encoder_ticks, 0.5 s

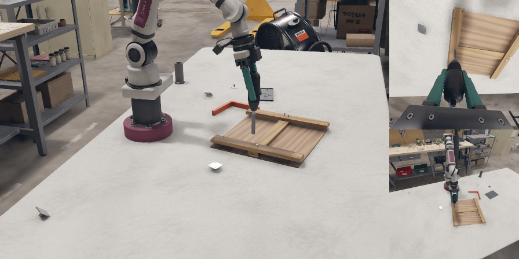R joints 10 12 115 -12 44 -11, 389 -68 959, 26 -4 -96, 18 98 0, 36. Camera 624 -1317 1419, -30 86 -41, 95 31 -4
2161,2180,3360,1917,2549,1920,36

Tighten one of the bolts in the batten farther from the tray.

2160,2186,3365,1918,2537,1925,0
